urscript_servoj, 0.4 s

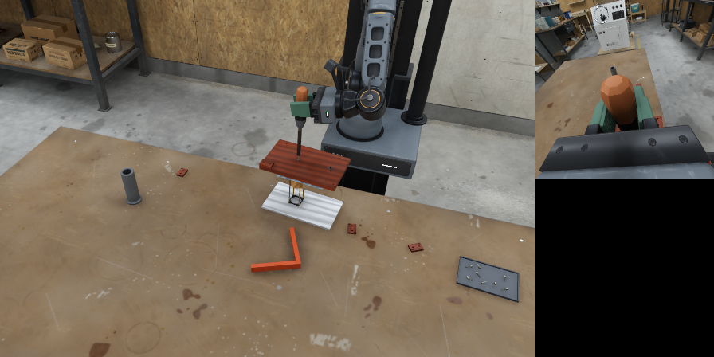R joints -9 0 131 -79 87 131, 384 -138 349, 7 -98 -17, -100 -7 0, 29. Torso joints 460. Base. Camera 1387 123 979, -72 -24 -65, -32 95 0
servoj([-0.1500, 0.0065, 2.2833, -1.3833, 1.5174, 2.2861])
rq_move(176)
set_torso([0.460])
set_base([0.000, 0.000, 0.0000])

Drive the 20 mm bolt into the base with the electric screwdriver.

servoj([-0.1499, 0.0298, 2.2967, -1.3855, 1.5107, 2.3219])
rq_move(255)
